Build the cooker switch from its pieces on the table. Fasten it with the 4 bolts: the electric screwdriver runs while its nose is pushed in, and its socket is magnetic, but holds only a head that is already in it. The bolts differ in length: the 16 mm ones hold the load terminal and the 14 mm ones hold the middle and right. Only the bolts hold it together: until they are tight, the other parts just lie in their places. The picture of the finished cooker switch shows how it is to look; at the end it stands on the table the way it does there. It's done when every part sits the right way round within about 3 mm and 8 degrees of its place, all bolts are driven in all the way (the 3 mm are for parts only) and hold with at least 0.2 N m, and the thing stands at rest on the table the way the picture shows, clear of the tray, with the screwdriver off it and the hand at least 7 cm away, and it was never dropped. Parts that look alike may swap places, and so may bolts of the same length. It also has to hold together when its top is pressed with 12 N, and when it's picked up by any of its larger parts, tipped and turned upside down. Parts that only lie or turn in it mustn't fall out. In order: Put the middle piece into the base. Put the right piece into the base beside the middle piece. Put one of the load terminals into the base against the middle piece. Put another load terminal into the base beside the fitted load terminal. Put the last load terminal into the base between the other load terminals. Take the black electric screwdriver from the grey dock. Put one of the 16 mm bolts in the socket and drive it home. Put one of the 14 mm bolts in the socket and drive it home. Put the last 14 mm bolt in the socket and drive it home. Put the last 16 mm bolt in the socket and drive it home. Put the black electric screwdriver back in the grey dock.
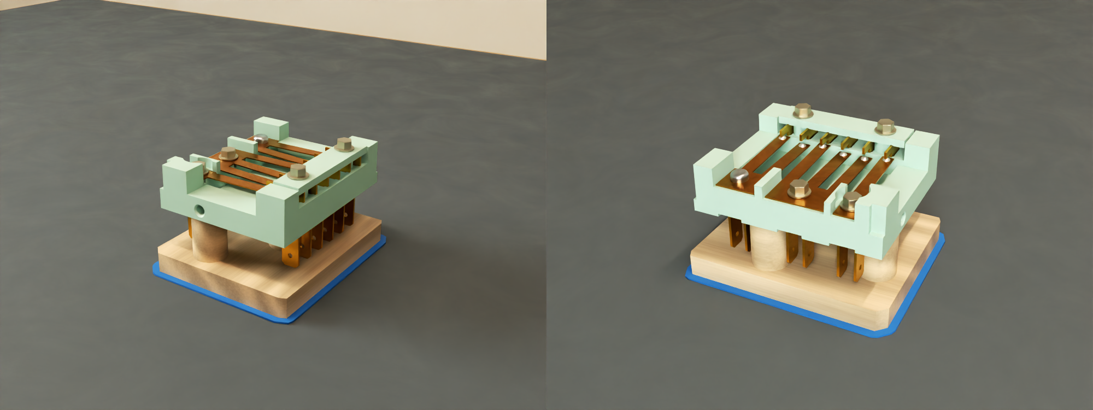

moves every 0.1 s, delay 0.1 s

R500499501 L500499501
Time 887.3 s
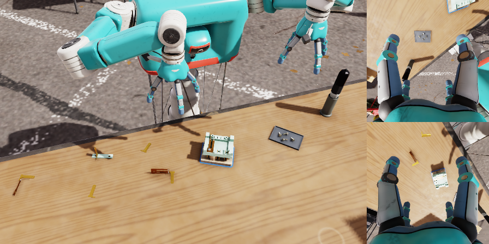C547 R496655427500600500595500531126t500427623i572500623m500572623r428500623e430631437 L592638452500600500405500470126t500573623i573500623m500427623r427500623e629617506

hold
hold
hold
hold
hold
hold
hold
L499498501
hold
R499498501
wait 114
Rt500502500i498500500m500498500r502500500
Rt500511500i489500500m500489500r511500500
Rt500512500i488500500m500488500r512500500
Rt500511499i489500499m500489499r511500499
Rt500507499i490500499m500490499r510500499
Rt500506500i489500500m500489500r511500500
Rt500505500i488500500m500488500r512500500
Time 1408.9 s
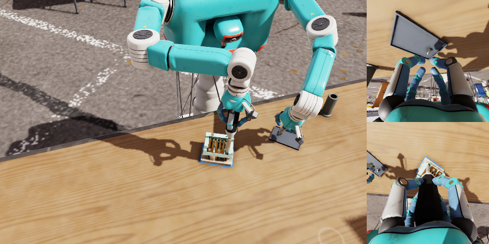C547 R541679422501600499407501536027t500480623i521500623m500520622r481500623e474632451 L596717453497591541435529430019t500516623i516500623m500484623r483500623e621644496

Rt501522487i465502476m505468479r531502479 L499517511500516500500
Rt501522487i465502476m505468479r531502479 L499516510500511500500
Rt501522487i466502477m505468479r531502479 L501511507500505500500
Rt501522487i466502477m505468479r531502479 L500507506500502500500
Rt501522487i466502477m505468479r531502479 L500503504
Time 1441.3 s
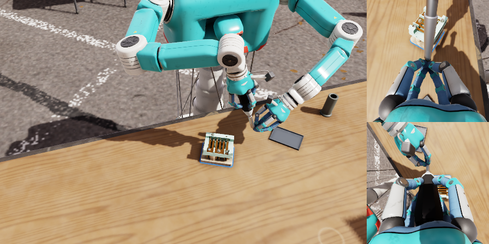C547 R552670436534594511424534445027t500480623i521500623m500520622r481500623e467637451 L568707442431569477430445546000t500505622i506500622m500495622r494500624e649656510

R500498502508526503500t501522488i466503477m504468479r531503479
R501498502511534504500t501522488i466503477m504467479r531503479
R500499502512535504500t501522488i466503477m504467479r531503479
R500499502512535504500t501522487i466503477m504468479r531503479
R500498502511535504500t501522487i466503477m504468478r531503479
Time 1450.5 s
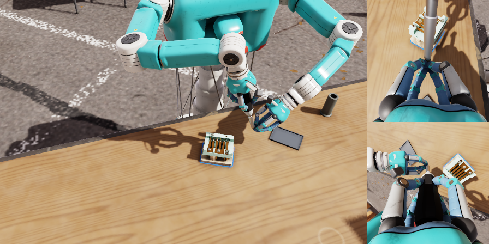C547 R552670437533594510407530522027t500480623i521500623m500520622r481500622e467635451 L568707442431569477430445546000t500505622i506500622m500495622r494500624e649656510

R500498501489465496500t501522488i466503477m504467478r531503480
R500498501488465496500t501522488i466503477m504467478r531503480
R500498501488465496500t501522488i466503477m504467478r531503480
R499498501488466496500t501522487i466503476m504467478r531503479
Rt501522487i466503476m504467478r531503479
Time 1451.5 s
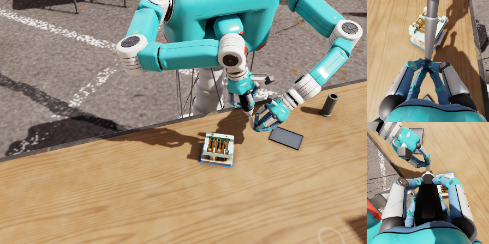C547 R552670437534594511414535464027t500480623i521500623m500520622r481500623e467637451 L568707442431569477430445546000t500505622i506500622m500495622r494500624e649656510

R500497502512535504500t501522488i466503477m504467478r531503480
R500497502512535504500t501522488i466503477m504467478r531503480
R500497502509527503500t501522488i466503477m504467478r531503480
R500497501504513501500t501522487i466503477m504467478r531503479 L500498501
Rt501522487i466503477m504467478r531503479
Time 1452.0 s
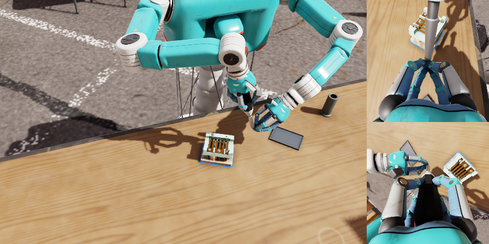C547 R552670437533594510410528534027t500480623i521500623m500520622r481500623e467635451 L568707442431569477430445546000t500505622i506500622m500495622r494500624e649656510

R499497501t501522487i466503477m504467478r531503479
Rt501522487i466503477m504467478r531503479
Rt501522488i466503477m504467478r531503480
Rt501522488i466503477m504467478r531503480
Rt501522488i466503477m504467478r531503480
Rt501522487i466503477m504467478r531503479
Rt501522487i466503477m504467478r531503479
Rt501522488i466503477m504467478r531503480
R499496501t501522488i466503477m504467478r531503480
Rt501522488i466503477m504467478r531503480
Rt501522488i466503477m504467478r531503480
R500496501t501522488i466503477m504467478r531503480
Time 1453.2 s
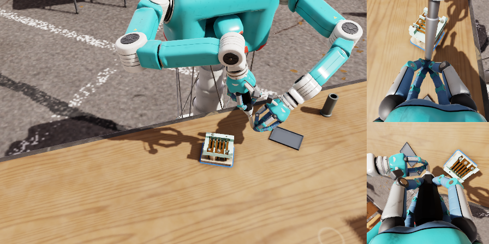C547 R552670437533594510411527537027t500480623i521500623m500520622r481500623e466635451 L568706442431569477431445546000t500505622i506500622m500495622r494500624e649656510

Rt501522488i466503477m504467478r531503480
Rt501522487i466503477m504467478r531503479
Rt501522487i466503477m504467478r531503479
Rt501522487i466503477m504467478r531503479
Rt501522487i466503477m504467478r531503480
Rt501522487i466503477m504467478r531503480
Rt501522488i466503477m504467478r531503480
R499497501t501522488i466503477m504467478r531503480
R498495502t501522487i466503477m504467478r531503479
R497492502t501522487i466503477m504467478r531503479
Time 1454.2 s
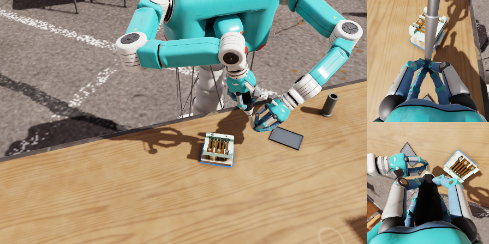C547 R552669437533594510411527537027t500480623i521500623m500520622r481500623e467635451 L568707442431569477430445546000t500505622i506500622m500495622r494500624e649656510

R497490502t501522487i466503477m504467478r531503479
R497489502t501522488i466503477m504467478r531503480
R496490502t501522488i466503477m504467478r531503480
R496492503t501522487i466503477m504467478r531503480 L499499501
R497494503t501522487i466503477m504467478r531503479
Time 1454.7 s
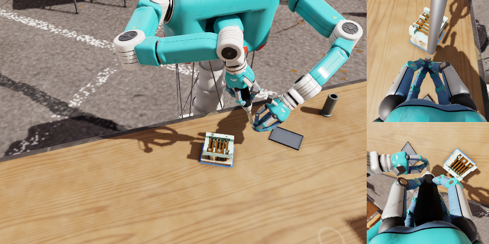C547 R550665437533594510411527537027t500480623i521500623m500520622r481500623e465633452 L568707442431569477430445546000t500505622i506500622m500495622r494500624e649656510

R499496502t501522487i466503477m504467478r531503479
Rt501522488i466503477m504467478r531503480
Rt501522487i466503477m504467478r531503480
Rt501522487i466503477m504467478r531503480
Rt501522487i466503477m504467478r531503479
Rt501522488i466503477m504467478r531503480
Rt501522488i466503477m504467478r531503480
Rt501522487i466503477m504467478r531503480
Rt501522487i466503477m504467478r531503480
Rt501522487i466503477m504467478r531503480
Rt501522488i466503478m504467478r531503480
Rt501522488i466503478m504467478r531503480
Rt501522488i466503477m504467478r531503480
Rt501522488i466503477m504467478r531503480
Rt501522487i466503477m504467478r531503480
Rt501522487i466503477m504467478r531503480
Rt501522487i466503477m504467478r531503480
Rt501522488i466503478m504467478r531503480
Rt501522488i466503478m504467478r531503480
Rt501522488i466503477m504467478r531503480
Rt501522488i466503477m504467478r531503480
Rt501522487i466503477m504467478r531503480
Rt501522487i466503477m504467478r531503480
Rt501522487i466503477m504467478r531503480
Rt501522488i466503478m504467478r531503480
Rt501522488i466503478m504467478r531503480
Rt501522487i466503477m504467478r531503480
Rt501522487i466503477m504467478r531503480
Rt501522487i466503477m504467478r531503480
Rt501522488i466503478m504467478r531503480
Rt501522488i466503478m504467478r531503480
Rt501522487i466503477m504467478r531503480
Rt501522487i466503477m504467478r531503480
Rt501522487i466503477m504467478r531503480
Rt501522488i466503478m504467478r531503480
Rt501522488i466503478m504467478r531503480
Rt501522487i466503477m504467478r531503480
Rt501522487i466503477m504467478r531503480
Rt501522487i466503477m504467478r531503480
Rt501522488i466503478m504467478r531503480
Rt501522488i466503478m504467478r531503480
Rt501522487i466503477m504467477r531503479
Rt501522487i466503477m504467478r531503480
Rt501522487i466503477m504467478r531503480
Rt501522488i466503478m504467478r531503480
Rt501522488i466503478m504467478r531503480
Rt501522487i466503477m504467477r531503479
Rt501522487i466503477m504467478r531503480
Rt501522488i466503478m504467478r531503480
Rt501522488i466503478m504467478r531503480
Rt501522487i466503477m504467477r531503479
Rt501522487i466503477m504467478r531503480
Rt501522488i466503478m504467478r531503480
R500498501t501522488i466503478m504467478r531503480
R501500500t501522487i466503477m504467477r531503479
R503503500t501522487i466503477m504467478r531503480
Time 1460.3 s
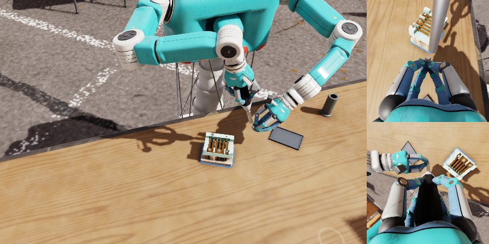C547 R550665438533594510411527537027t500480623i521500623m500520622r481500623e465633452 L567707442431569477430445546000t500505622i506500622m500495622r494500624e649656510

R504506499t501522488i466503478m504467478r531503480
R503507499t501522488i466503478m504467478r531503480
R502504500t501522487i466503477m504467477r531503479 L500498501
R501501501t501522487i466503477m504467478r531503480
R501500502t501522488i466503478m504467478r531503480
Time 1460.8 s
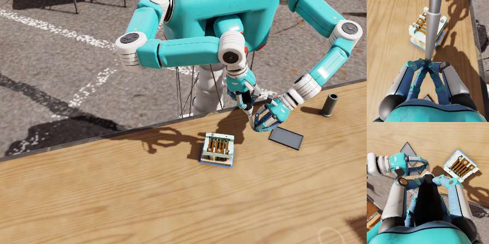C547 R552669437533594510411527537027t500480623i521500623m500520622r481500623e466635452 L567707442431569477430445546000t500505622i506500622m500495622r494500624e649656510

R500500502t501522488i466503478m504467478r531503480 L500498501
Rt501522488i466503478m504467478r531503480
R499499501499496500500t501522487i466503477m504467477r531503479
R500499501494484498500t501522487i466503477m504467477r531503479
R500499501490472497500t501522488i466503478m504467478r531503480
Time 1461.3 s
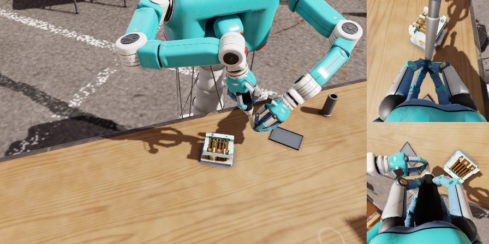C547 R552670437533594510410528535027t500480623i521500623m500520622r481500623e467635451 L568707442431569478430445546000t500505622i506500622m500495622r494500624e649656510

R500498501488466496500t501522488i466503478m504467478r531503480
R499497501488465496500t501522487i466503477m504467477r531503479
R499497501488465496500t501522487i466503477m504467478r531503480
R499497500488466496500t501522487i466503477m504467478r531503480
R499497500488466496500t501522487i466503477m504467478r531503480
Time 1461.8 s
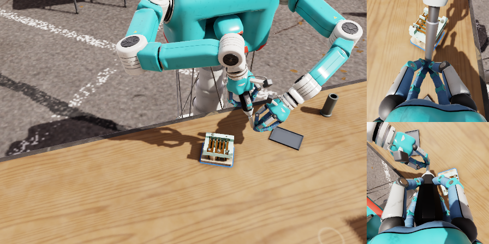C547 R552670437533594510411535472027t500480623i521500623m500520622r481500623e467637451 L568706442431569477430445546000t500505622i506500622m500495622r494500624e649656510

R500497500490472497500t501522488i466503477m504467478r531503480
R500497501499497500500t501522488i466503477m504467478r531503480
R500497502508522502500t501522488i466503477m504467478r531503480
R499497502511533503500t501522488i466503477m504467478r531503480
R499497501511535504500i466503477m504467478r531503480
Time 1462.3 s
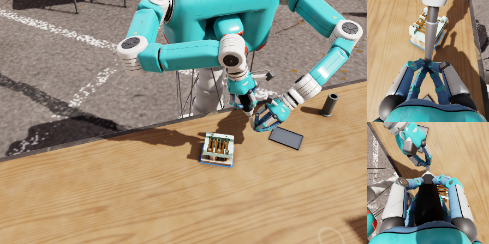C547 R552670437534594511419535453027t500480623i521500623m500520622r481500623e467638451 L568707442431569477430445546000t500505622i506500622m500495622r494500624e649656510

R500497501512535504500i466503477m504467478r531503480
R500497501512535504500i466503477m504467478r531503480
R499497501512535504500t501522487i466503477m504467478r531503480
R499497501510531503500t501522487i466503477m504467478r531503480
R500497501506518502500t501522487i466503477m504467477r531503479
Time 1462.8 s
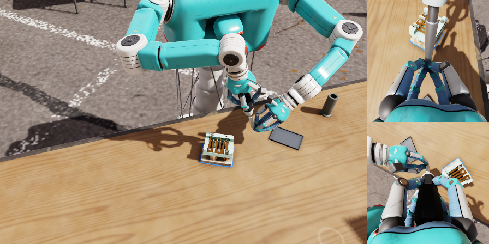C547 R552670437533594510407531521027t500480623i521500623m500520622r481500623e467636451 L568707442431569478430445546000t500505622i506500622m500495622r494500624e649656510

Rt501522487i466503477m504467477r531503479
Rt501522487i466503477m504467477r531503479
Rt501522488i466503478m504467478r531503480
Rt501522488i466503478m504467478r531503480
Rt501522487i466503477m504467477r531503479
Ri466503477m504467478r531503480
Rt501522488i466503477m504467478r531503480
Rt501522488i466503477m504467478r531503480
R499497501500501500500t501522488i466503477m504467478r531503480
R499496501i466503477m504467478r531503480
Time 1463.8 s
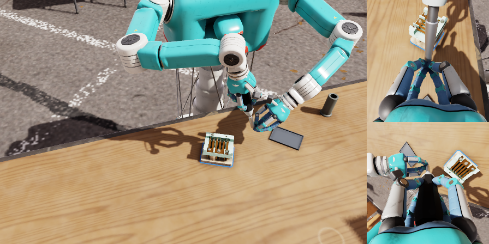C547 R552670437533594510411527537027t500480623i521500623m500520622r481500623e467636451 L568707442431569478430445546000t500505622i506500622m500495622r494500624e649656510

R499495501i466503477m504467478r531503480
Ri466503477m504467478r531503480
R499496501i466503477m504467478r531503480
Ri466503477m504467478r531503480
Ri466503477m504467478r531503480
Ri466503477m504467478r531503480
Ri466503477m504467478r531503480
Ri466503477m504467478r531503480
Ri466503477m504467478r531503480
Ri466503477m504467478r531503480
Ri466503477m504467478r531503480 L500500501
Ri466503477m504467478r531503480 Lt500484488i475500480m500525480r528500477
Ri466503477m504467478r531503480 Lt500497496i492500493m500507493r510500491
Ri466503477m504467478r531503480 Lt500510500i507500499m500491499r492500498
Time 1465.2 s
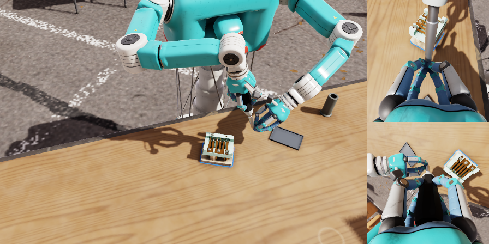C547 R552670437533594510411527537027t500480623i521500623m500520622r481500623e467636451 L567706442431568477431445547000t500505622i506500622m500495622r494500624e649656510

Ri466503477m504467478r531503480 Lt500512502i511500501m500488501r489500500
Rt501522487i466503477m504467478r531503480 Lt500510502
Rt501522487i466503477m504467478r531503480
Rt501522487i466503477m504467478r531503480 Li503500501r497500500
Rt501522487i466503477m504467478r531503480
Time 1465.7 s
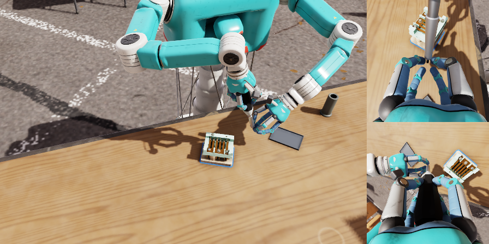C547 R552670437533594510411527537027t500480623i521500623m500520622r481500623e467635451 L568707442431569477430445546019t500517623i517500623m500484623r484500623e649656510

Rt501522487i466503477m504467477r531503479 L501497502
Rt501522487i466503477m504467477r531503479 L504496502
Rt501522487i466503477m504467477r531503479 L509499503
Rt501522487i466503477m504467478r531503480 L512504505
Rt501522487i466503477m504467478r531503480 L513508506
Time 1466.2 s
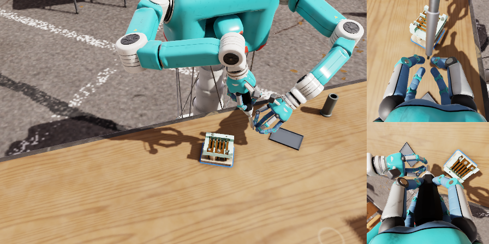C547 R552670437533594510411527537027t500480623i521500623m500520622r481500623e467635451 L570707443431569477430445546020t500517623i517500623m500483623r483500623e651656511

Rt501522487i466503477m504467477r531503479 L513510506
Rt501522487i466503477m504467477r531503479 L510510505
Rt501522487i466503477m504467477r531503479 L506508504
Rt501522487i466503477m504467478r531503480 L503504502
Rt501522487i466503477m504467478r531503480
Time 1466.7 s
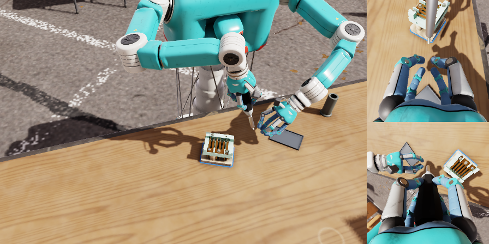C547 R552670437533594510411527537027t500480623i521500623m500520622r481500623e467636451 L576712445431569477430445546020t500517623i517500623m500483623r483500623e654659514

Rt501522487i466503477m504467477r531503479
Rt501522487i466503477m504467477r531503479
Rt501522487i466503477m504467477r531503479
Rt501522487i466503477m504467477r531503479
Rt501522487i466503477m504467477r531503479
Rt501522487i466503477m504467477r531503479
Rt501522487i466503477m504467477r531503479
Rt501522487i466503477m504467477r531503479
Rt501522487i466503477m504467477r531503479
Rt501522487i466503477m504467477r531503479
Rt501522487i466503477m504467477r531503479
Rt501522487i466503477m504467477r531503479
Rt501522487i466503477m504467477r531503479
Rt501522487i466503477m504467477r531503479
Rt501522487i466503477m504467477r531503479
Rt501522487i466503477m504467477r531503479
Rt501522487i466503477m504467477r531503479
Rt501522487i466503477m504467477r531503479
Rt501522487i466503477m504467477r531503479
Rt501522487i466503477m504467477r531503479
Rt501522487i466503477m504467477r531503479
Rt501522487i466503477m504467477r531503479
Rt501522487i466503477m504467477r531503479
Rt501522487i466503477m504467477r531503479
Rt501522487i466503477m504467477r531503479
Rt501522487i466503477m504467477r531503479
Rt501522487i466503477m504467477r531503479
Rt501522487i466503477m504467477r531503479
Rt501522487i466503477m504467477r531503479
Rt501522487i466503477m504467477r531503479
Rt501522487i466503477m504467477r531503479
Rt501522487i466503477m504467477r531503479
Rt501522487i466503477m504467477r531503479
Rt501522487i466503477m504467477r531503479
Rt501522487i466503477m504467477r531503479
Rt501522487i466503477m504467477r531503479
Rt501522487i466503477m504467477r531503479
Rt501522487i466503477m504467477r531503479
Rt501522487i466503477m504467477r531503479
Rt501522487i466503477m504467477r531503479
Rt501522487i466503477m504467477r531503479
Rt501522487i466503477m504467477r531503479
Rt501522487i466503477m504467477r531503479
Rt501522487i466503477m504467477r531503479
Rt501522487i466503477m504467477r531503479
Rt501522487i466503477m504467477r531503479
Rt501522487i466503477m504467477r531503479
Rt501522487i466503477m504467477r531503479
Rt501522487i466503477m504467477r531503479
R498497501499500501500t501522487i466503477m504467477r531503479 L498499501
R494495502498500505500t501522487i466503477m504467477r531503479 L494499501500500503500
R490494502497500510500t501522487i466503477m504467477r531503479 L488498500499500506500
R485494503495500514500t501522487i466503477m504467477r531503479 L479498498499501509500
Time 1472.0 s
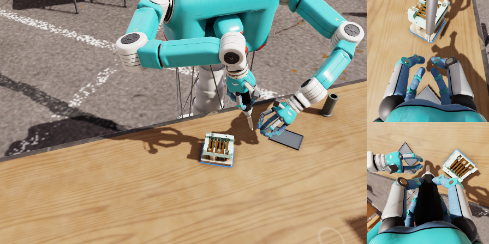C547 R551670437530595509410525537027t500480623i521500623m500520622r481500623e467634451 L575713445430567478431444546020t500517623i517500623m500483623r483500623e654661514

R482496504494500517500t501522487i466503477m504467477r531503479 L470497496499501513500e484521495
R483499504495500516500t501522487i466503477m504467478r531503480e507485501 L467498497499501514500
R487502504496499512500t501522487i466503477m504467477r531503479 L470498498499502513500e481526498
R493503503497500507500i466503477m504467478r531503480e503496501 L478498499499501510500
R497505501i466503477m504467478r531503480 L486501500500500507500
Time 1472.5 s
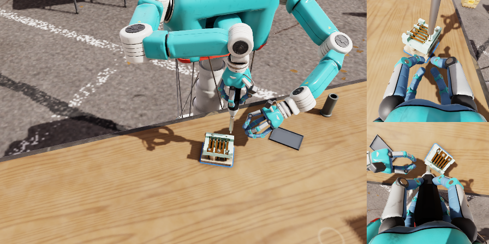C547 R542670438504600500406504535027t500480623i521500623m500520622r481500623e470628452 L560711443416550478447431549020t500517623i517500623m500483623r483500623e645671513

Ri465503477m504467478r531503480 L493497499
Ri466503477m504467478r531503480
Ri466503477m504467478r531503480 L500499502499500500500
Ri466503477m504467478r531503480
Ri466503477m504467478r531503480
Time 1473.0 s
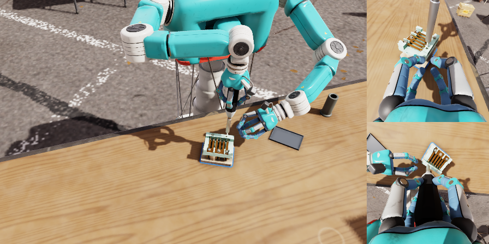C547 R542671438501600499407502536027t500480623i521500623m500520622r481500623e470628452 L556712443413544478451428549020t500517623i517500623m500483623r483500623e643676513

Ri466503477m504467478r531503480
Ri466503477m504467478r531503480
Ri466503477m504467478r531503480
Ri466503477m504467478r531503480
Ri466503477m504467478r531503480
Ri466503477m504467478r531503480
Ri466503477m504467478r531503480
Ri466503477m504467478r531503480
Ri466503477m504467478r531503480
Ri466503477m504467478r531503480
Ri466503477m504467478r531503480
Ri466503477m504467478r531503480
Ri466503477m504467478r531503480
Ri466503477m504467478r531503480
Ri466503477m504467478r531503480
Ri466503477m504467478r531503480
Ri466503477m504467478r531503480
Ri466503477m504467478r531503480
Ri466503477m504467478r531503480
Ri466503477m504467478r531503480
Ri466503477m504467478r531503480
Ri466503477m504467478r531503480
Ri466503477m504467478r531503480
Ri466503477m504467478r531503480
Ri466503477m504467478r531503480
Ri466503477m504467478r531503480
Ri466503477m504467478r531503480
Ri466503477m504467478r531503480
Ri466503477m504467478r531503480
Ri466503477m504467478r531503480
Ri466503477m504467478r531503480
Ri466503477m504467478r531503480
Ri466503477m504467478r531503480
Ri466503477m504467478r531503480
Ri466503477m504467478r531503480
Ri466503477m504467478r531503480
Ri466503477m504467478r531503480
Ri466503477m504467478r531503480
Ri466503477m504467478r531503480
Ri466503477m504467478r531503480
Ri466503477m504467478r531503480
Ri466503477m504467478r531503480
Ri466503477m504467478r531503480
Ri466503477m504467478r531503480
Ri466503477m504467478r531503480
Ri466503477m504467478r531503480
Ri466503477m504467478r531503480
Ri466503477m504467478r531503480
Ri466503477m504467478r531503480
Ri466503477m504467478r531503480
R499499502i466503477m504467478r531503480
R499501502i466503477m504467478r531503480
R499502502i466503477m504467478r531503480
R500501501i466503477m504467478r531503480
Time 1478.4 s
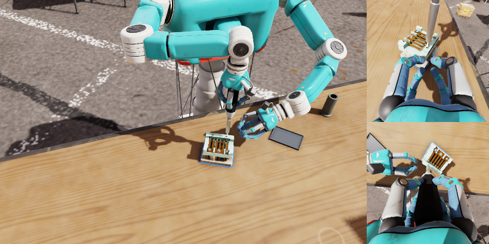C547 R541672438501600499407502536027t500480623i521500623m500520622r481500623e470628452 L556712443413544478451428549020t500517623i517500623m500483623r483500623e644676513

R500501501i466503477m504467478r531503480
R500502501i466503477m504467478r531503480
Ri466503477m504467478r531503480
Rt501522487i466503477m504467477r531503479
Rt501522487i466503477m504467477r531503479
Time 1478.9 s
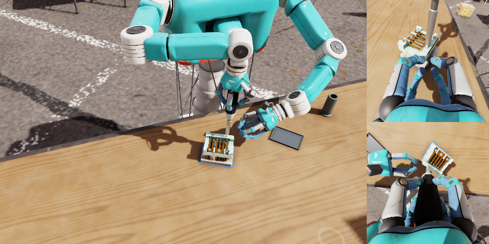C547 R542674438501600499407502536027t500480623i521500623m500520622r481500623e470629452 L556712443413544478451428550020t500517623i517500623m500483623r483500623e644676513

Rt501522487i466503477m504467477r531503479
Rt501522487i466503477m504467478r531503479
Rt501522487i466503477m504467478r531503479
Rt501522487i466503477m504467478r531503479
Rt501522488i466503478m504467478r531503480
Rt501522488i466503478m504467478r531503480
Rt501522487i466503477m504467478r531503479
Rt501522487i466503477m504467478r531503479
Rt501522487i466503477m504467477r531503479
Ri466503478m504467478r531503480
Rt501522487i466503477m504467478r531503479
Rt501522487i466503477m504467478r531503479
Rt501522487i466503477m504467478r531503479
Rt501522488i466503478m504467478r531503480
Rt501522488i466503478m504467478r531503480
Rt501522487i466503477m504467478r531503479
Rt501522487i466503477m504467478r531503479
Rt501522487i466503477m504467478r531503479
R499497501i466503478m504467478r531503480
R499495501i466503478m504467478r531503480
R500493501i466503477m504467478r531503480
R501492501i465503477m504467478r531503480
Ri466503477m504467478r531503480
Rt501522487i466503477m504467477r531503479
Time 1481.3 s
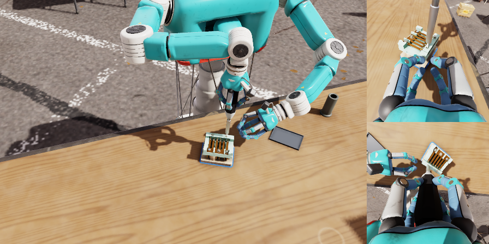C547 R541673438501600499407502536027t500480623i521500623m500520622r481500623e470628452 L556712443413544478451428549020t500517623i517500623m500483623r483500623e644676513

Rt501522487i466503477m504467477r531503479
Ri466503477m504467478r531503480
Ri466503477m504467478r531503480
Ri466503477m504467478r531503480
Ri466503477m504467478r531503480
Ri466503477m504467478r531503480
Ri466503477m504467478r531503480
Ri466503477m504467478r531503480
Ri466503477m504467478r531503480
Ri466503477m504467478r531503480
Ri466503477m504467478r531503480
Ri466503477m504467478r531503480
Ri466503477m504467478r531503480
Rt501522487i466503477m504467478r531503479
Rt501522487i466503477m504467478r531503479
Rt501522487i466503477m504467478r531503479
Rt501522487i466503477m504467478r531503479
Rt501522487i466503477m504467478r531503479
Rt501522487i466503477m504467478r531503479
Rt501522487i466503477m504467478r531503479
Rt501522487i466503477m504467478r531503479
Rt501522487i466503477m504467478r531503479
Rt501522487i466503477m504467478r531503479
Rt501522487i466503477m504467478r531503479
Rt501522487i466503477m504467478r531503479
Rt501522487i466503477m504467478r531503479
Rt501522487i466503477m504467478r531503479
Rt501522487i466503477m504467478r531503479
Rt501522487i466503477m504467478r531503479
Rt501522487i466503477m504467478r531503479
Rt501522487i466503477m504467478r531503479
Rt501522487i466503477m504467478r531503479
Rt501522487i466503477m504467478r531503479
Rt501522487i466503477m504467478r531503479
Rt501522487i466503477m504467478r531503479
Rt501522487i466503477m504467478r531503479
Rt501522487i466503477m504467478r531503479
Rt501522487i466503477m504467478r531503479
Rt501522487i466503477m504467478r531503479
Rt501522487i466503477m504467478r531503479
Rt501522487i466503477m504467478r531503479
Rt501522487i466503477m504467478r531503479
Rt501522487i466503477m504467478r531503479
Rt501522487i466503477m504467478r531503479
Rt501522487i466503477m504467478r531503479
Rt501522487i466503477m504467478r531503479
Rt501522487i466503477m504467478r531503479
Rt501522487i466503477m504467478r531503479
Rt501522487i466503477m504467478r531503479
Rt501522487i466503477m504467478r531503479
R499497501t501522487i466503477m504467478r531503479
Rt501522487i466503477m504467478r531503479
R499498501t501522487i466503477m504467478r531503479
R499500501t501522487i466503477m504467478r531503479
R499501501t501522487i466503477m504467478r531503479
R500502501t501522487i466503477m504467478r531503479
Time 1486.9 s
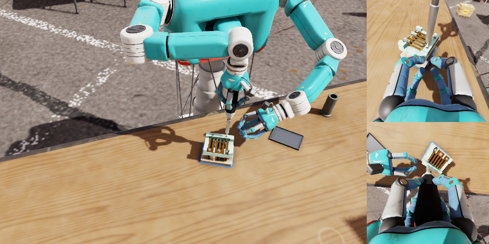C547 R541673438501600499407502536027t500480623i521500623m500520622r481500623e470629452 L556712443413544478451428549020t500517623i517500623m500483623r483500623e644676513

R500501501t501522487i466503477m504467478r531503479
Rt501522487i466503477m504467478r531503479
Rt501522487i466503477m504467478r531503479
Rt501522487i466503477m504467478r531503479
R500498501t501522487i466503477m504467478r531503479
Rt501522487i466503477m504467478r531503479
Rt501522487i466503477m504467478r531503479
Rt501522487i466503477m504467478r531503479
Rt501522487i466503477m504467478r531503479
R499499502t501522487i466503477m504467478r531503479
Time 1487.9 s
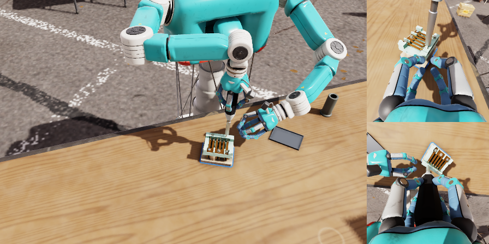C547 R541675438501600499407502536027t500480623i521500623m500520622r481500623e470629452 L556712443413544478451428549020t500517623i517500623m500483623r483500623e644676513

R499502502t501522487i466503477m504467478r531503479
R500504501t501522487i466503477m504467478r531503479
R500504501t501522487i466503477m504467478r531503479
R500503501t501522487i466503477m504467478r531503479
R499504501t501522487i466503477m504467478r531503479
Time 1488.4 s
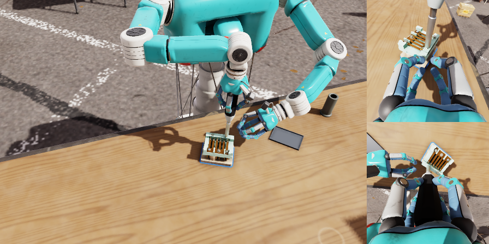C547 R541677438501600499407502536027t500480623i521500623m500520622r481500623e470630452 L556712443413544478451428550020t500517623i517500623m500483623r483500623e644676513

Rt501522487i466503477m504468478r531503479
Rt501522487i467503478m504468478r531503479
Rt501522487i467503478m504468478r531503479
Rt501522487i467503478m504468479r531503479
Ri466503478m504468479r531503480
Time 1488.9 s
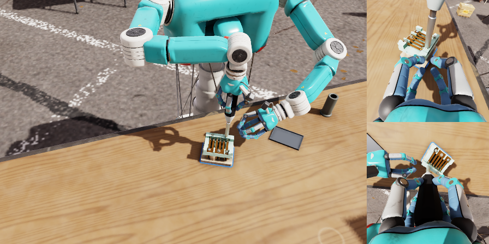C547 R541677438502600499407502536027t500480623i521500623m500520622r481500622e470631452 L556712443413544478451428550020t500517623i517500623m500483623r483500623e644676513

R499503501t501522488i466503478m504468479r531503480
Rt501522487i467503478m504468478r531503479
Rt501522487i467503478m504468478r531503479
R500502500t501522487i467503478m504468478r531503479
R500503500t501522487i466503478m504468479r531503479
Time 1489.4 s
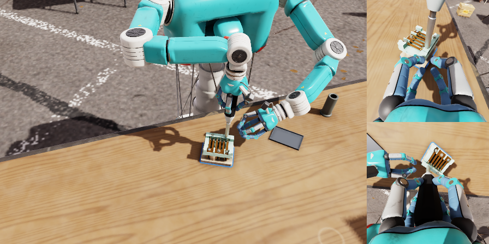C547 R541677438502600499407502536027t500480623i521500623m500520622r481500622e470631452 L556712443413544478451428550020t500517623i517500623m500483623r483500623e643676513

Rt501522487i466503478m504469479r531503479
Rt501522487i467503478m504468479r531503479
R499503501t501522487i467503478m504468479r531503479
Rt501522487i467503478m504468479r531503479 L500498500
Rt501522487i467503478m504468479r531503479
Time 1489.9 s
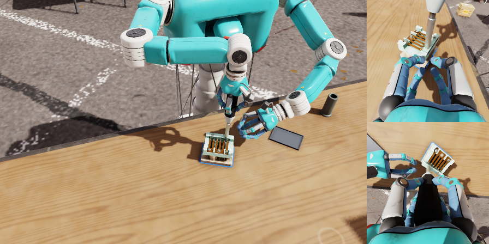C547 R541678438502600499407502536027t500480623i521500623m500520622r481500622e470631452 L556712443413544478451428550020t500517623i517500623m500483623r483500623e643676513

Rt501522487i467503478m504468479r531503479
Rt501522487i467503478m504468479r531503479
R499503501t501522487i467503478m504468479r531503479
Rt501522487i467503478m504468479r531503479
Rt501522487i467503478m504468479r531503479
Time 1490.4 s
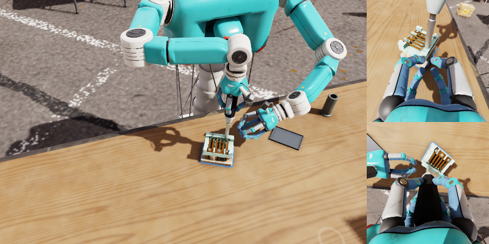C547 R541678438502600499407502536027t500480623i521500623m500520622r481500622e470631452 L556712443413544478451428550020t500517623i517500623m500483623r483500623e643676513

R499503500t501522487i467503478m504468479r531503479
Rt501522487i467503478m504468479r531503479
Rt501522487i467503478m504468479r531503479
Rt501522487i467503478m504468479r531503479
R500503501t501522487i467503478m504468479r531503479
